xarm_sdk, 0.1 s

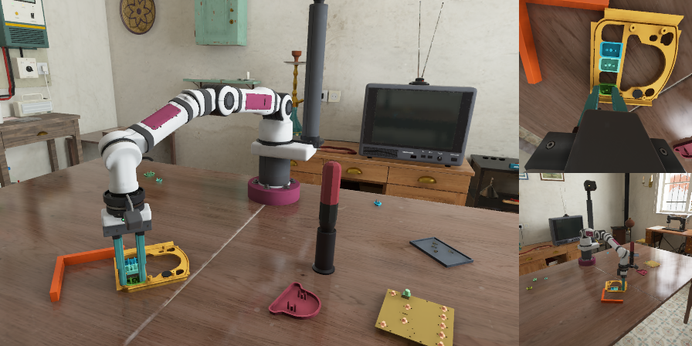R 568 -87 23, 0 0 -100, -70 71 0, 22. Camera 1018 343 416, -89 -34 -30, -37 93 2
arm.set_servo_cartesian([567.9, -86.5, 23.5, -179.9, -0.1, -135.2])
arm.set_gripper_position(237)

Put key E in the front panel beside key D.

arm.set_servo_cartesian([567.8, -86.5, 28.5, -179.8, 0.1, -135.1])
arm.set_gripper_position(333)
